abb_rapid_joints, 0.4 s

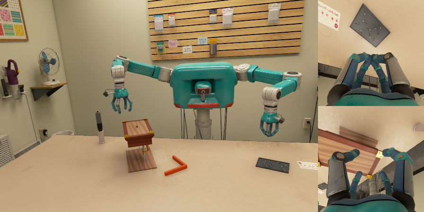R joints 102 86 -101 90 -70 83 24, 466 -460 291, 0 0 -100, -100 6 0, 70, tips 0 -42 123, 42 0 123, 0 41 123, -41 0 123. L joints 66 62 -64 91 -95 87 15, 500 327 154, 0 0 -100, 90 -44 0, 0, tips 0 7 120, 6 0 120, 0 -7 120, -6 0 119. Torso joints 446. Base. Camera 1654 -10 643, -95 -19 -27, -17 98 -7
T_ROB_R: MoveAbsJ [102.1,85.7,-100.8,90.2,-69.8,83.0,24.0], vmax, fine, tool0;
T_ROB_R: g_MoveTo 70.0;
T_ROB_R: Set_thumb [0.0,-42.0,123.3];
T_ROB_R: Set_index [41.8,0.0,122.9];
T_ROB_R: Set_middle [0.0,41.4,123.3];
T_ROB_R: Set_ring [-41.4,0.0,123.3];
T_ROB_L: MoveAbsJ [66.0,62.1,-63.6,91.2,-94.6,86.7,15.4], vmax, fine, tool0;
T_ROB_L: g_MoveTo 0.5;
T_ROB_L: Set_thumb [0.0,7.2,119.9];
T_ROB_L: Set_index [5.5,0.0,119.5];
T_ROB_L: Set_middle [0.0,-6.7,119.9];
T_ROB_L: Set_ring [-5.9,0.0,118.9];
Set_torso [446.2];
Set_base [0.0,0.0,0.0];

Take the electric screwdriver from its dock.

T_ROB_R: MoveAbsJ [98.7,97.6,-101.0,93.3,-71.8,82.6,-10.4], vmax, fine, tool0;
T_ROB_R: g_MoveTo 69.8;
T_ROB_R: Set_thumb [0.0,-42.1,123.2];
T_ROB_R: Set_index [42.0,0.0,122.9];
T_ROB_R: Set_middle [0.0,41.6,123.3];
T_ROB_R: Set_ring [-41.6,0.0,123.3];
T_ROB_L: MoveAbsJ [62.8,56.4,-65.8,80.6,-98.2,80.9,10.3], vmax, fine, tool0;
T_ROB_L: g_MoveTo 0.0;
T_ROB_L: Set_thumb [0.0,1.4,117.1];
T_ROB_L: Set_index [-3.5,0.0,114.9];
T_ROB_L: Set_middle [0.0,3.2,115.2];
T_ROB_L: Set_ring [2.0,0.0,115.1];
Set_torso [449.9];
